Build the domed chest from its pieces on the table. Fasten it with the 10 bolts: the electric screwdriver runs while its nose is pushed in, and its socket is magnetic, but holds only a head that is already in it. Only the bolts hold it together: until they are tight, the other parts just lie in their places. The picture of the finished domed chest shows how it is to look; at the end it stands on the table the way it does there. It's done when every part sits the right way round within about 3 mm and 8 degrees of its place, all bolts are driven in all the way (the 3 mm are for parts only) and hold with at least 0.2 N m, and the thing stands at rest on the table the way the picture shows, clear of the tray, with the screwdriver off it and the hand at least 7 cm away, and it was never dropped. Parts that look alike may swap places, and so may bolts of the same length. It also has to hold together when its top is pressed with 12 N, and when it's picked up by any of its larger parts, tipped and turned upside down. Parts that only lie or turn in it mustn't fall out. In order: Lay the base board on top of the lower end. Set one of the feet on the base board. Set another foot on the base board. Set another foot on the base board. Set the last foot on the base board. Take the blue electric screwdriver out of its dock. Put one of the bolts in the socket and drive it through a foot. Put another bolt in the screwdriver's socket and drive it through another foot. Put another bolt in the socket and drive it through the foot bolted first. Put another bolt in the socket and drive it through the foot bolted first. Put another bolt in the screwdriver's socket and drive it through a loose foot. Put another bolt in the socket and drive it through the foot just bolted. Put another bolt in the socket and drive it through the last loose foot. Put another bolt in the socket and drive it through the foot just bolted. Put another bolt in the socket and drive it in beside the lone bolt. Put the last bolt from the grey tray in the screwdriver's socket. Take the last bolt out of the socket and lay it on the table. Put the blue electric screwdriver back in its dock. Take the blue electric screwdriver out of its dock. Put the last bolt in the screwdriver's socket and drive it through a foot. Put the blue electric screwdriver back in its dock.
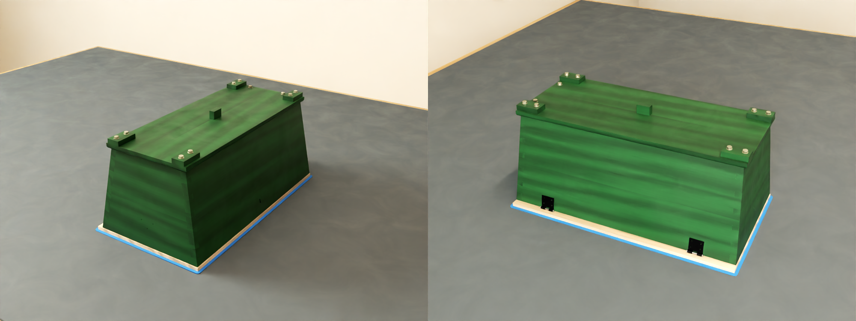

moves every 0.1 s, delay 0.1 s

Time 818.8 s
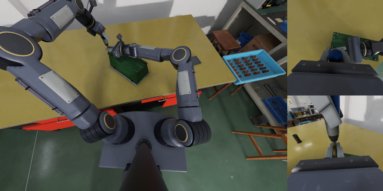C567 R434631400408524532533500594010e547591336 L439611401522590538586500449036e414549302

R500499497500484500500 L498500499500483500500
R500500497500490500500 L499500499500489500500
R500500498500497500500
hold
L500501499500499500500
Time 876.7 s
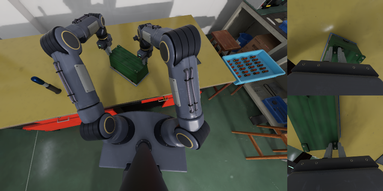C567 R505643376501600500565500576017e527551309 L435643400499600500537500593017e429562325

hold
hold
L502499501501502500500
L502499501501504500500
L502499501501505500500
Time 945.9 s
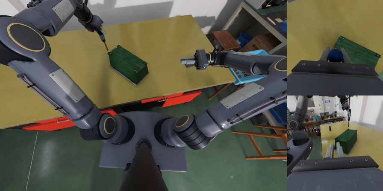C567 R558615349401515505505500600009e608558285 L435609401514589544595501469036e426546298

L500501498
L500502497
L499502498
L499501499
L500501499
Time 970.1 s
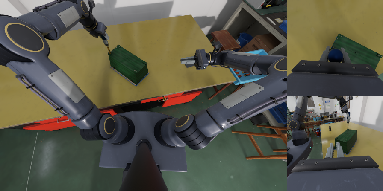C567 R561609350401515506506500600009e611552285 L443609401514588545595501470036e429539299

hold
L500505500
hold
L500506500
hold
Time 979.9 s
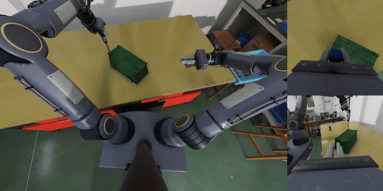C567 R558615349401515505505500600009e608558285 L439609399513588545595501470036e427544296

L500498499
hold
hold
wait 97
L499500498
L499503498
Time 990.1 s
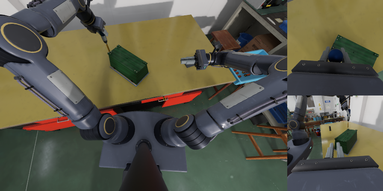C567 R558615349401515505505500600009e608558285 L439609399513588545595501469036e427544296

L500505498
L500507498
L500507498
L500506498
L500504499
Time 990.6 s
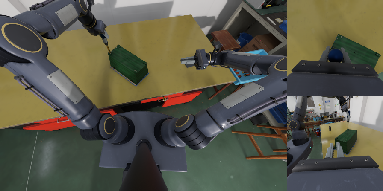C567 R558615349401515505505500600009e608558285 L439613398513588545595501469036e427544296

L499501500
L499500500
hold
hold
hold
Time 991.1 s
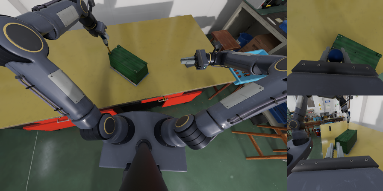C567 R558615349401515505505500600009e608558285 L439614399513588545595501469036e426545297

L500499499
hold
L500500499
hold
hold
L499499499
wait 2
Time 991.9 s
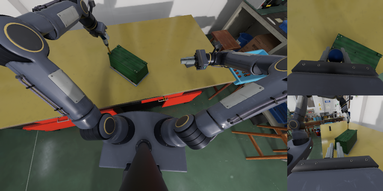C567 R558615349401515505505500600009e608558285 L439615399514588545595501469036e426545297

hold
L500499499
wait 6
L500502499
L500504499
L499505499
L499505500
L500505500
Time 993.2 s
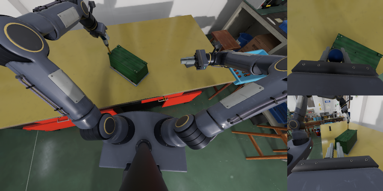C567 R561609350401515506506500600009e611552285 L443609401514588545595501469036e429539299

L500505499
L500506499
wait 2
L499506500
hold
L500507499
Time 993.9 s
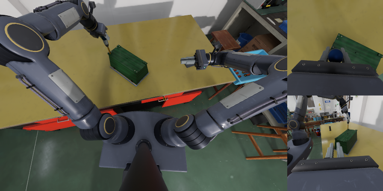C567 R561609350401515506506500600009e611552285 L443609401514588545595501468036e429539299

L500507499
hold
hold
hold
hold
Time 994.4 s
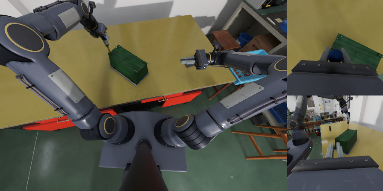C567 R561609350401515506506500600009e611552285 L443609401514588545595501469036e429539299

L499506500
hold
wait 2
L500507499
hold
hold
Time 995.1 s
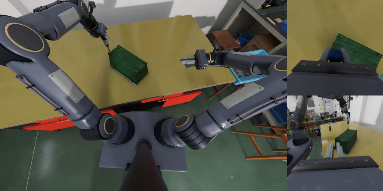C567 R561609350401515506506500600009e611552285 L443609401514588545595501469036e429539299

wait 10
L500505500
L500504500
L500501499
L499497499
L499492499
L499489499
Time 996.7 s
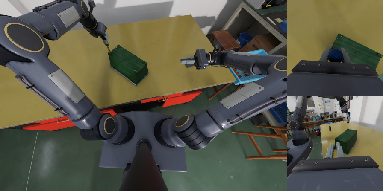C567 R558615350401515505505500600009e608558285 L439615399513588545595501470036e426545297

L499482499
L500483498
L500487499
L500492499
L500495499
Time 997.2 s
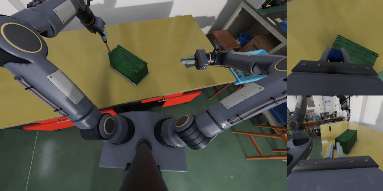C567 R558615349401515505505500600009e608558285 L439608399513588545595501470036e427544296

L500497499
hold
hold
hold
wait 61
L499492498
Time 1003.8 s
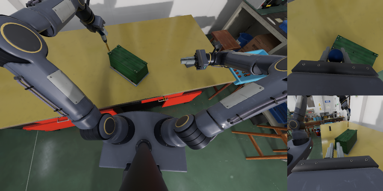C567 R558615349401515505505500600009e608558285 L439608399513588545595501470036e427544296

L497485498
L491478493500498500500
L482476488500497500500
L469482482500495500500
L460493478499494500500
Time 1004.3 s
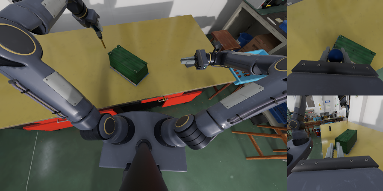C567 R558615349401515505505500600009e608558285 L433599395512588545596501473036e426542292

L454501475499493500500
L452505473499493500500
L454507472499493500500
L455508472499493500500
L454509472500492500500
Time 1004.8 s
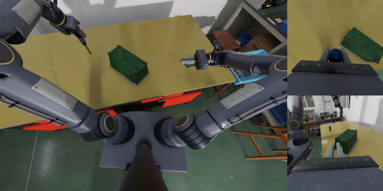C567 R557612352401515505505500600009e607554287 L408597385506589545599500485036e420536284

L454509473500492501500
L455508473500493501500
L455507472500493500500
L454506471500493500500
L455506472499493500500
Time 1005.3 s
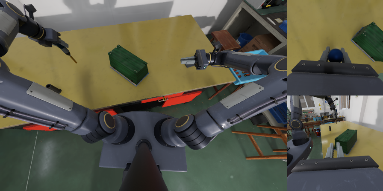C567 R557612352401515505505500600009e607554287 L382602370500589545600501499036e418535276

L455506472500492501500
L456506471500492501500
L456507471500493500500
L454508471500493500500
L453509471500493500500
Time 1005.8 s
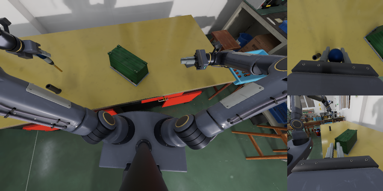C567 R557612352401515505505500600009e607554287 L358607355493589544599501513036e415536275

L455508471501493501500
L455508472501492501500
L456509474501492500500
L463513479501494500500
L473515484500496501500
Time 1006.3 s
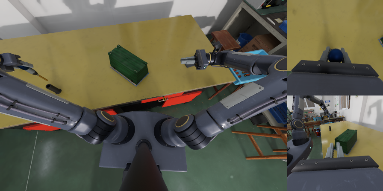C567 R557612352401515505505500600009e607554287 L333613341487589544597501526036e407541278

L484513489500497501500
L494509494
L499504497
L501501499
hold
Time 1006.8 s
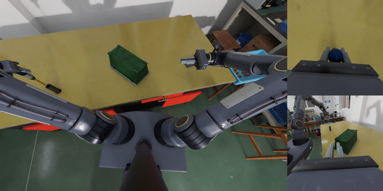C567 R557612352401515505505500600009e607554287 L327619337485589544596501529036e403545279

hold
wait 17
L501500499
L501504499
L502512498
L502521497
